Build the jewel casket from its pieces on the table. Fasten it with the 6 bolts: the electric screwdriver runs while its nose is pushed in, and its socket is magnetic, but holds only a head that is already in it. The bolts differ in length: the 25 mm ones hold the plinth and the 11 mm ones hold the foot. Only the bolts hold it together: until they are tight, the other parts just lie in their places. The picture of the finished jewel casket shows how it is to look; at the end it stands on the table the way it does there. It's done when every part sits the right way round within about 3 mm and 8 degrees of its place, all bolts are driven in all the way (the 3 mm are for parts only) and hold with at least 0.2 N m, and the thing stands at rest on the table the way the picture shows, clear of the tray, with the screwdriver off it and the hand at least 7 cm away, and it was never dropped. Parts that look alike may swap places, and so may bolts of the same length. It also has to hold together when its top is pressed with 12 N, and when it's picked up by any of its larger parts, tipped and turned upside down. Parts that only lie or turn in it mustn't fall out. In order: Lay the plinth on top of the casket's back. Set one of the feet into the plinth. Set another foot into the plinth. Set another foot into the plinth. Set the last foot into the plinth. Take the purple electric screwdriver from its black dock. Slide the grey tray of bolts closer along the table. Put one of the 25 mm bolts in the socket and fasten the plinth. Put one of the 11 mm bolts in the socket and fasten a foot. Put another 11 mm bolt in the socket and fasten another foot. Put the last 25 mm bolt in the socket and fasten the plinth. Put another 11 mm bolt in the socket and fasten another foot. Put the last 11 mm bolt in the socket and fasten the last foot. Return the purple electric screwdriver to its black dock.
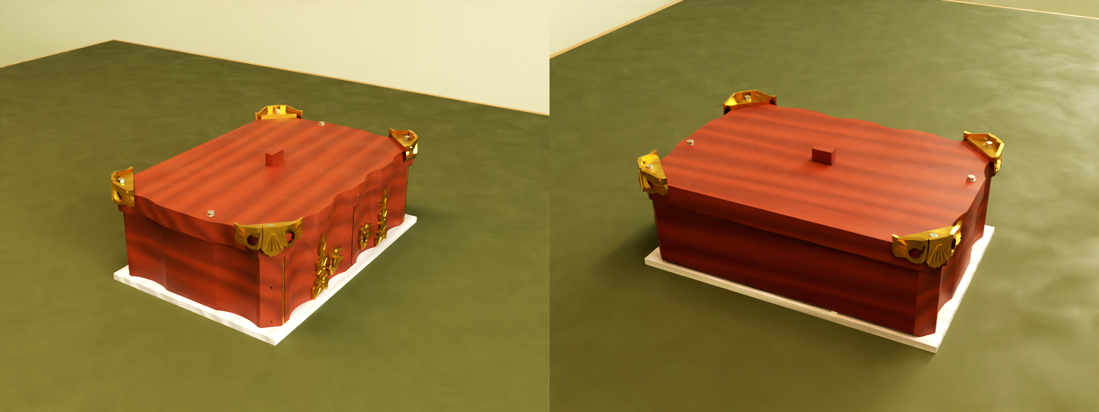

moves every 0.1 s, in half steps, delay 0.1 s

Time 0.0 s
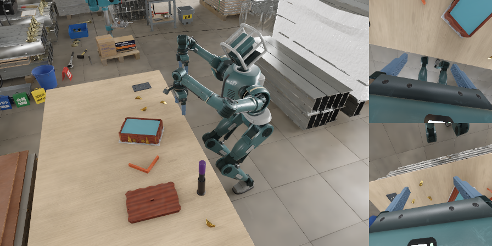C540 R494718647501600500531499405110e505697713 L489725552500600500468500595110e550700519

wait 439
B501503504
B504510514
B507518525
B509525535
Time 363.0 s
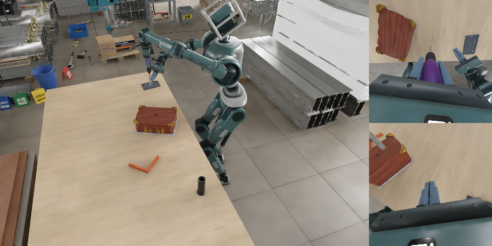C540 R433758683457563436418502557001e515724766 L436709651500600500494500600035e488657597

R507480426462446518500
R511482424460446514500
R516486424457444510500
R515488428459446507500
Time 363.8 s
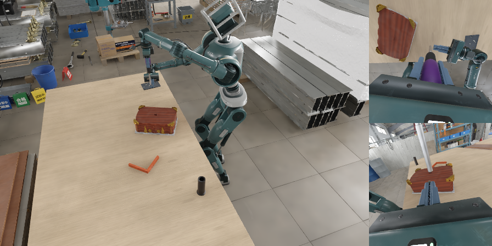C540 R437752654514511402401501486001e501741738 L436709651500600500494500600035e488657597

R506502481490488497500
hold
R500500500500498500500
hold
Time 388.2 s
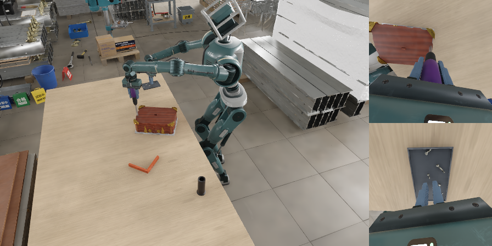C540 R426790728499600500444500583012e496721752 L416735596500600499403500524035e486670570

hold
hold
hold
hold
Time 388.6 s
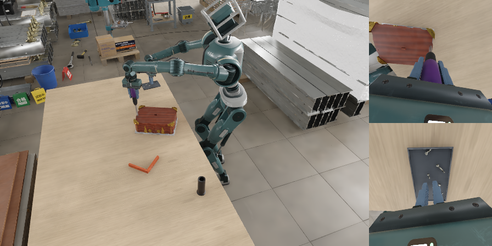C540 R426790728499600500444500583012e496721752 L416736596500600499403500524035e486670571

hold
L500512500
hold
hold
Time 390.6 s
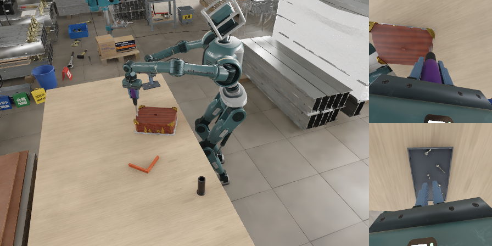C540 R426790728499600500444500583012e496721752 L416736596500600499403500524035e486670570

hold
L499512502
hold
hold
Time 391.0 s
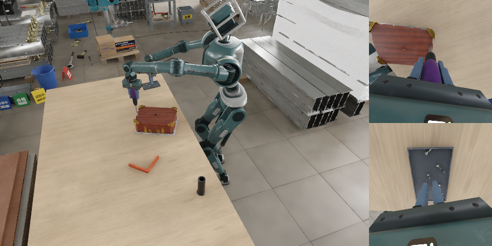C540 R426790728499600500444500583012e496721752 L416736596500600499403500524035e486670570

hold
L500510500
hold
hold
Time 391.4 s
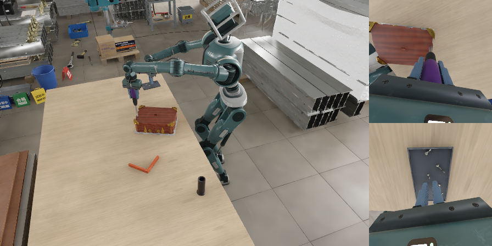C540 R426790728499600500444500583012e496721752 L416736596500600499403500524035e486670570

hold
L500512500
hold
hold
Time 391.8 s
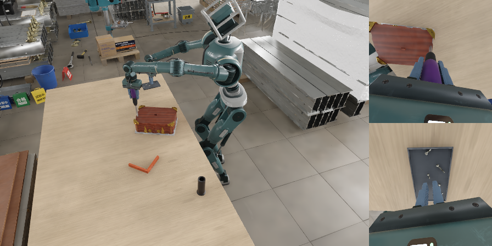C540 R426790728499600500444500583012e496721752 L416736596500600499403500524035e486670570

hold
hold
hold
hold
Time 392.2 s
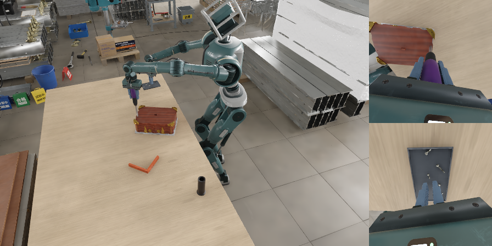C540 R426790728499600500444500583012e496721752 L416737596500600499403500524035e486670570

hold
hold
hold
hold
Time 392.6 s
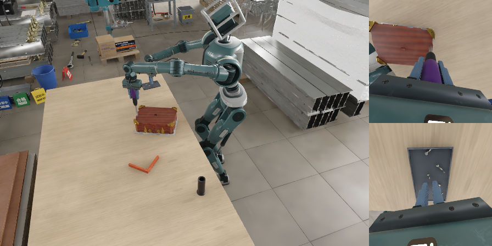C540 R426790728499600500444500583012e496721752 L416737596500600499403500524035e486670570

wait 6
L499506502
L500494500
L500480500
L502468501
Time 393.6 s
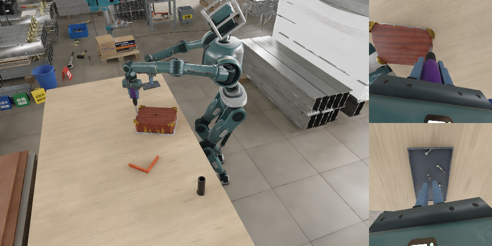C540 R426790728499600500444500583012e496721752 L416736596500600499403500524035e486670570

L501456503
L501464503
L500476500
hold
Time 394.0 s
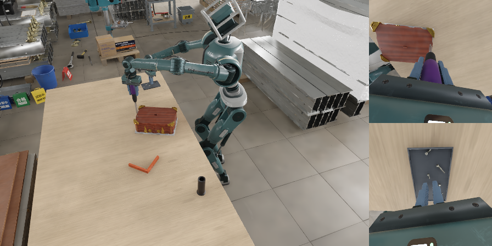C540 R426790728499600500444500583012e496721752 L416729596500600500403500524035e487667571

L500494500
hold
hold
L500498500
hold
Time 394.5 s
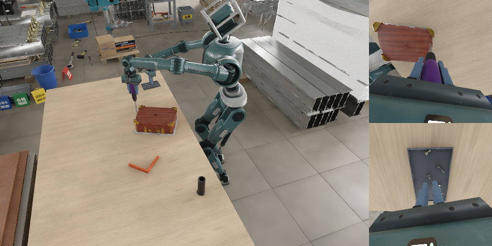C540 R426790728499600500444500583012e496721752 L416728596500600500403500524035e487667571

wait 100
R497502498
R495506497
R494508494
R493508496500498500500
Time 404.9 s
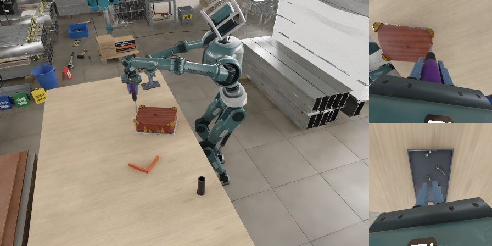C540 R425791728499600500445500583012e495721751 L416728596500600500403500524035e487667571

R493508496
R495508497
R498510499
R500512500
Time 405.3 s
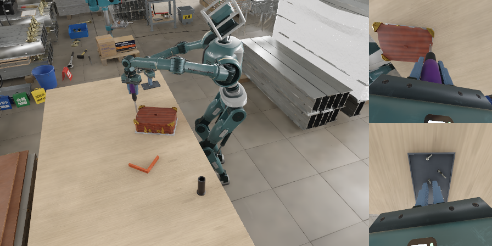C540 R424793727499600500444500583012e494722749 L416728596500600500403500524035e487667571

R502512501
R502512501
R502510501
R500500500500500500495
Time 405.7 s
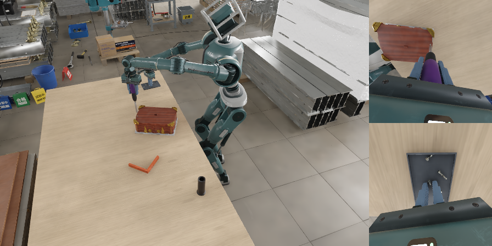C540 R424794727499600500444500583012e494723749 L416728596500600500403500524035e487667571

hold
hold
hold
hold
hold
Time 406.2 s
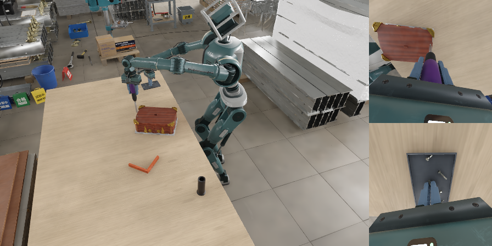C540 R424794727499600500444500583004e494723749 L416728596500600500403500524035e487667571

hold
R498500499
R497500498
R495500497
R498500496500500500495
R499500497
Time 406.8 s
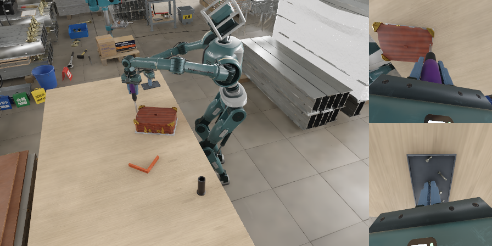C540 R423794727499600500444500583004e493723748 L416728596500600500403500524035e487667571

hold
hold
hold
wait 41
R500486500 L504490509
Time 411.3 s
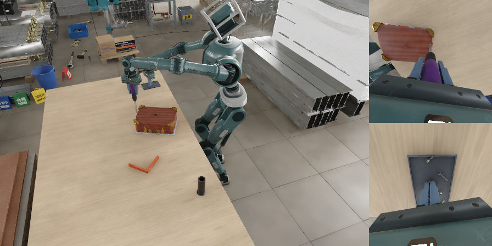C540 R423794726499600500444500583001e493723748 L416728596500600500403500524035e487667571

R499466497499498502500 L511478525
R503446479492494509500 L519468548
R507436451484488521500 L527464566
R511436428474480529500 L532466581
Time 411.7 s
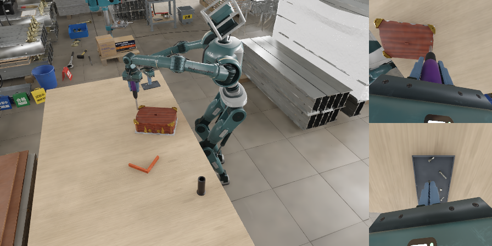C540 R423788725496600498442500582001e495720751 L418724601500600500403500524035e487664572

R514440411469474535500 L536472587
R517448401462472538500 L538480591
R519454394458470538500 L539484593
R519460394451468537500 L539490593e502480545
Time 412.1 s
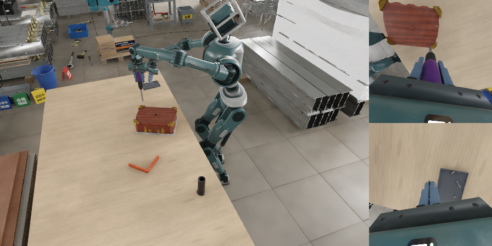C540 R426775707474593475429500571001e503720760 L426719619500600499403500524035e488659578

R520466392450468536500 L537496592
R521470390449468533500 L534502586
R522474393448468530500 L530504572
R525480395446468527500 L524508555
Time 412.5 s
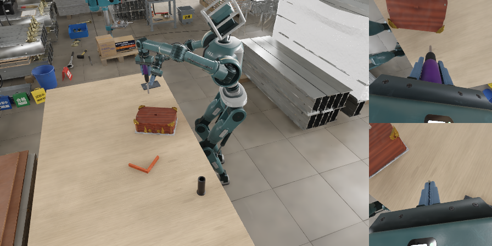C540 R430767684463569438415501552001e510725763 L434718639500600499403500524035e489656588

R526486397446470522500 L517508542
R524490405448474519500 L510508527
R522492416454476516500 L505502512
R521496434464480512500
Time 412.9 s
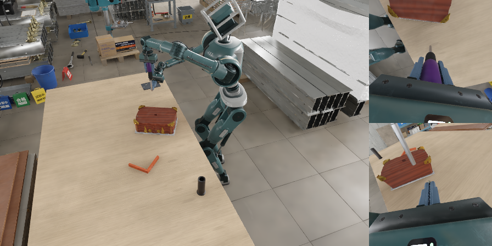C540 R435764662470533410405502532001e513740753 L438720648500600499403500524035e488657593

R517500450473486508500
R511502469484492505500
hold
R501500498
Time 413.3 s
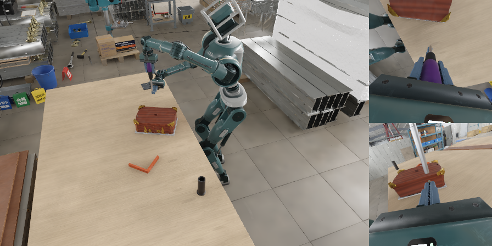C540 R438764651479512403402501521001e515750741 L438720648500600500403500524035e488657593

hold
hold
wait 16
L500500500
L502504508
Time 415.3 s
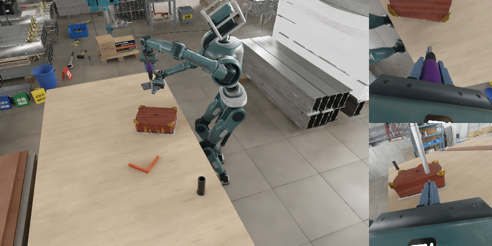C540 R438764651479512403402501521001e515750741 L438720648500600500403500524035e488657593

L506512515
L505514516
L503516511
L500510504
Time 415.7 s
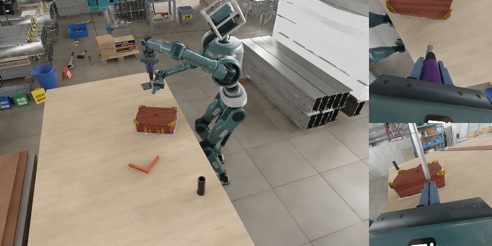C540 R438764651479512403402501521001e515750741 L438723651500600500403500525035e488658595

L498504499
L501500498
R500498500
L504498500
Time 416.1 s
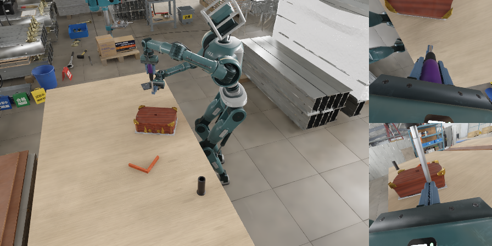C540 R438764651479512403402501521001e515750741 L439724651500600500403500524035e487659595

L502498504
L501498503
L497500501
L498500499501500498500
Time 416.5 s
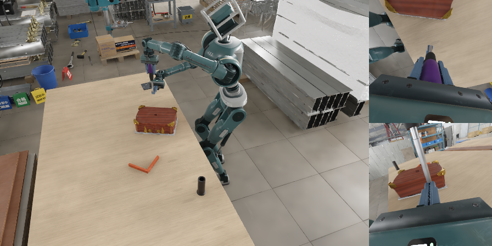C540 R438763651479512403402501521001e515750741 L439724652500600499403500524035e488658595

L499500497501502498500
L503498499500514500500
L503498502500530500500e501498498
L502498504500538500500
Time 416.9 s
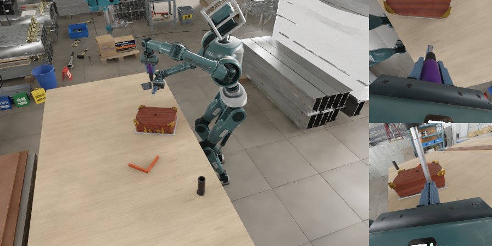C540 R438764651479512403402501521001e515750741 L438724651500600500405500531035e487659595

L501498503501540498500
L499500502501540498500
L497498501501540498500
L499498497503540499500
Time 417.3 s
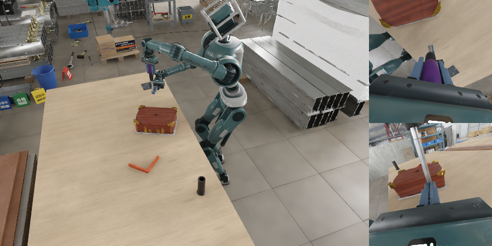C540 R438764651479512403402501521001e515750741 L438724652500600499418501557035e487660595

L502498497502540501500
L505498498502538501500
L505498503500538500500
L502498505501540498500
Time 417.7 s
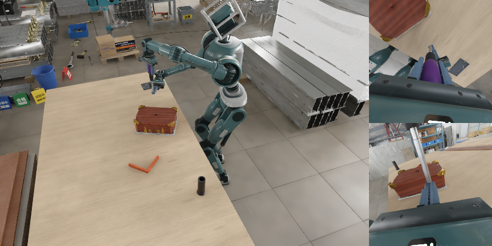C540 R438763651479512403402501521001e515750741 L439724651499600500438500578035e486661593

L498500503501540498500e499504506
L499500502501538498500
L501498498501538498500
L501498498503540499500
